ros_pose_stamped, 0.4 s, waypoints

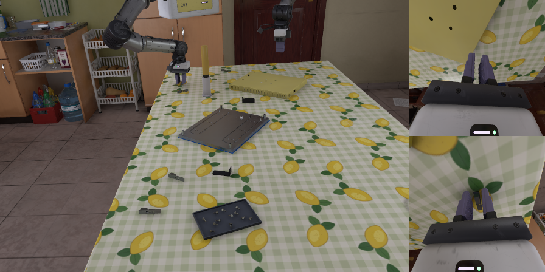R 232 -180 23, 0 0 -100, -67 -74 1, 21. L 480 268 164, 0 0 -100, -68 73 0, 12. Base. Camera 1793 -809 571, -80 38 -47, 46 89 -6
right_pose: {position: {x: 0.2323, y: -0.1796, z: 0.0229}, orientation: {x: 0.933, y: -0.360, z: 0.000, w: 0.003}}
right_gripper: {position: 0.0214}
left_pose: {position: {x: 0.4797, y: 0.2678, z: 0.1635}, orientation: {x: -0.365, y: 0.931, z: -0.001, w: 0.002}}
left_gripper: {position: 0.0120}
base: {forward: 0.0000, left: 0.0000, turn_left: 0.000}

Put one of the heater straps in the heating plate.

right_pose: {position: {x: 0.2317, y: -0.1806, z: 0.0162}, orientation: {x: 0.933, y: -0.360, z: 0.000, w: 0.002}}
left_pose: {position: {x: 0.4798, y: 0.2676, z: 0.1635}, orientation: {x: -0.365, y: 0.931, z: -0.001, w: 0.002}}
base: {forward: -0.0001, left: 0.0000, turn_left: 0.000}
